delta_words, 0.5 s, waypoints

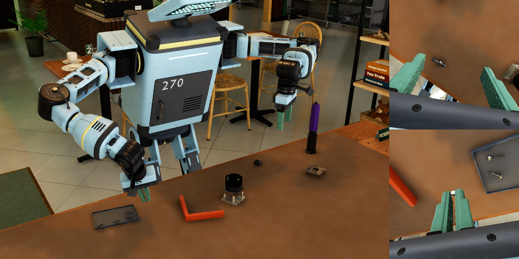R -170 799 1247, 15 93 33, -97 20 -13, 6. L 334 646 1522, 0 100 0, -48 0 -88, 80. Camera 870, 0 40 91, 100 1 0

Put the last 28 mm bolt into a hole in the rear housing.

R right 149 up 41 away 63 tipnear 31 ccw 8 tipright 10 close 3 L right 0
